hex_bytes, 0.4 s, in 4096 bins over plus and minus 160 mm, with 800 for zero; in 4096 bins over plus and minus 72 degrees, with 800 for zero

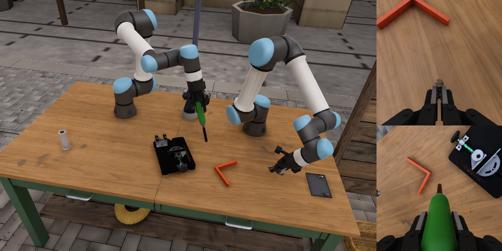R 82 732 1128, 23 96 -17, -78 28 56, 33. L 449 959 960, -49 80 35, 48 -9 87, 4. Camera 1048, 2 60 80, 100 -3 0

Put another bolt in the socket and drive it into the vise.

6D04039888A98027FAB95A5977395E7DE8F488AFFF
